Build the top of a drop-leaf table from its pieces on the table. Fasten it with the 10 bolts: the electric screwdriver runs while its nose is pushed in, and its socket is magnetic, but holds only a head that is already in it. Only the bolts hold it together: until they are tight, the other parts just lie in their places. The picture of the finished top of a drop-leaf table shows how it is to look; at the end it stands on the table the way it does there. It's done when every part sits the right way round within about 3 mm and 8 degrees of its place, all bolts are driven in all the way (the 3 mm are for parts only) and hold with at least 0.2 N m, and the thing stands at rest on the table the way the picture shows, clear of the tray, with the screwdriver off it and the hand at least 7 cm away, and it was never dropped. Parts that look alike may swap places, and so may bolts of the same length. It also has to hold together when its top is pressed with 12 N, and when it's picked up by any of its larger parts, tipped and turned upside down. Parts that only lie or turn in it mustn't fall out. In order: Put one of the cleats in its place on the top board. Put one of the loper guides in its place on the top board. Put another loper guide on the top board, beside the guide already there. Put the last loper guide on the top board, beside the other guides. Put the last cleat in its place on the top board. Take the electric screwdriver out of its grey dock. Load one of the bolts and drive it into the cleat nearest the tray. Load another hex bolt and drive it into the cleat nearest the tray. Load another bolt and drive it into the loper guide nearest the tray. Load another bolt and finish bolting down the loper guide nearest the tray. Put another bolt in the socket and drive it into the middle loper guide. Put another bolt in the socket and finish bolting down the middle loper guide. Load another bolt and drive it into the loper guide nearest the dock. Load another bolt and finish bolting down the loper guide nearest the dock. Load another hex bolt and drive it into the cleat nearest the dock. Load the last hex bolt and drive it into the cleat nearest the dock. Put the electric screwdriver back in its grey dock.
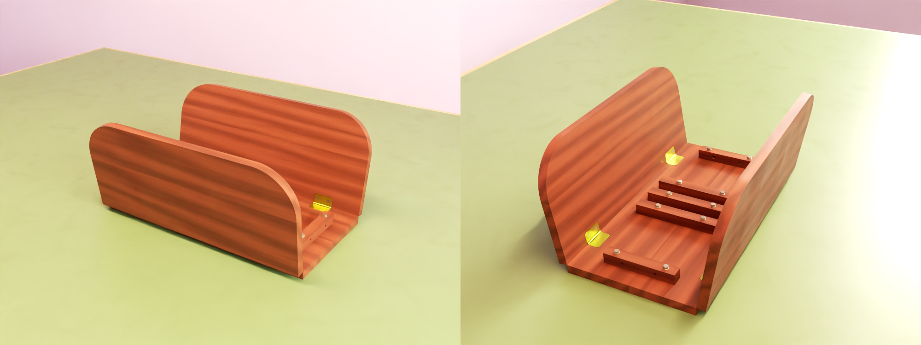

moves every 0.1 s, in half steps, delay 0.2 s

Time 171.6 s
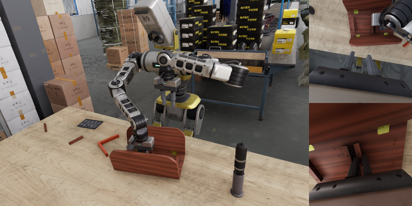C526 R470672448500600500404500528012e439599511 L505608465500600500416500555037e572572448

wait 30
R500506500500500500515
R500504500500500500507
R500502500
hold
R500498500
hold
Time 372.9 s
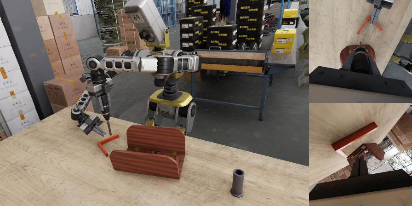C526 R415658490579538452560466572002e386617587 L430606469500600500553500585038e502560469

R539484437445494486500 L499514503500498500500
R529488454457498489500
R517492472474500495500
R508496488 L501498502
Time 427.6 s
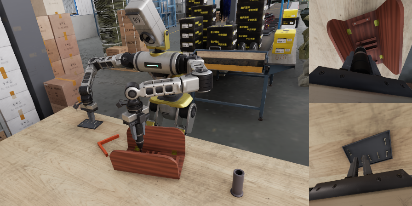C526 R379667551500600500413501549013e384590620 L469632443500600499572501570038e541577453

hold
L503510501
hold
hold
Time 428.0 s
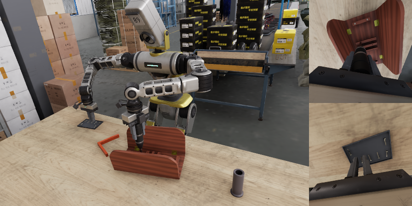C526 R379667551500600500413501549013e384590620 L469632443500600499572500570038e540577453

L502512499
hold
R501504502
R502508504
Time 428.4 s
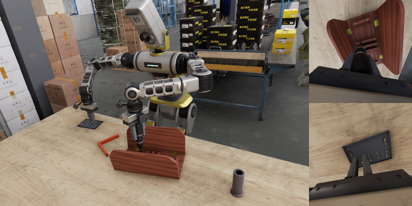C526 R379667551500600499413501549013e384590620 L469632443500600500571501570038e541577453

R502508506
R505508507
R505510507
R502510506
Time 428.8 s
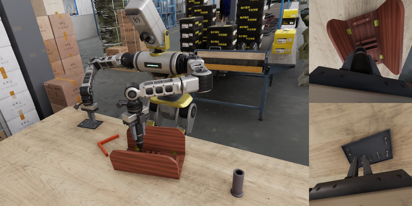C526 R380669552500600499413501549013e384590620 L469632443500600500572501570038e541577453

R502508506
R502508506
R503510503
R503512501
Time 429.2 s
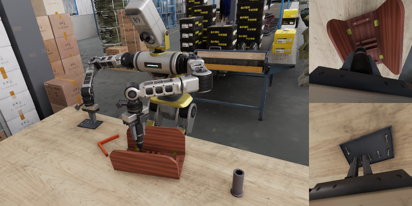C526 R380671554500600500413501549013e384589621 L469632443500600500572501570038e541577453

R501512502
R501512502
R501512502
R500510500
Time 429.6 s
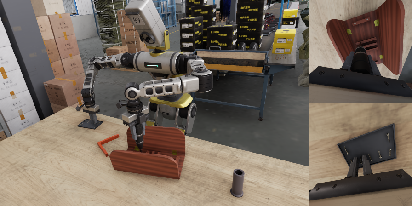C526 R381673555500600500413501549013e384589621 L469632443500600500572501570038e540577453

R500510500
R499500498
hold
hold
hold
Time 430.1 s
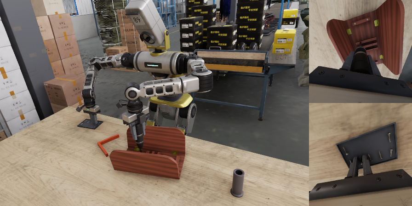C526 R381674555500600500413500549013e384590621 L469632443499600499572501570038e541577453

hold
hold
R500500500500500500486
hold
R499502498
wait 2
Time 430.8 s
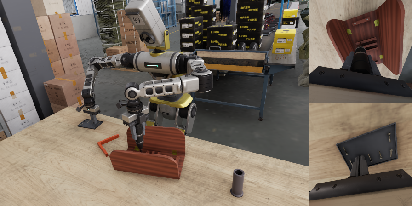C526 R381674555500600500413501549002e384590621 L469632443500600500572501570038e540577453

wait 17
R502490499500502500500 L501504502
R504468498 L503492501
R511458480494510491500 L501474502
R528464452488526477500 L501456502
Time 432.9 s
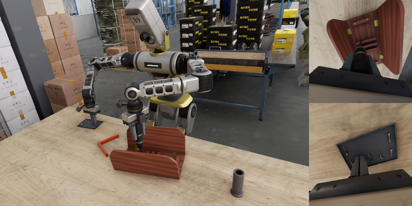C526 R381674555501600500413501549002e384590621 L469632443500600499572501570038e541577453

R542476427485540463500 L487440510500498500500
R551486413484548455500 L466444522500494500500
R555490407486548450500 L450452535500492500500
R554490405490548448500 L441462541500490500500
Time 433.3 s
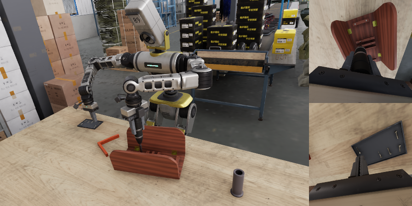C526 R387666545515598491424518563002e383591619 L468624444500600500571500570038e539573454

R553490407493546447500 L437468543500488500500
R551488408496542443500 L436470543500488500500
R549484409500540442500 L436470545498488501500
R550484411504538440500 L436470545499488503500
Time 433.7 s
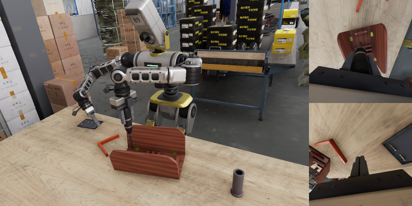C526 R399664524546585473465545582002e383604610 L456615452501600500566499575038e527569456

R550484411508534439500 L438470544501490502500
R548484410509528436500 L438472544500490500500
R548482410511524435500 L438474544500488500500
R548482411514522434500 L440476544500488500500
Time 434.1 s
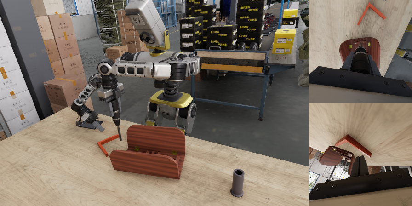C526 R411660502572555457517546587002e387621593 L440609463500600500558500581038e510564464

R547482414515518436500 L455490533498492501500
R544482417516512438500 L477512518499496503500
R536484429514508445500 L493520505
R529490449511504459500 L500512500
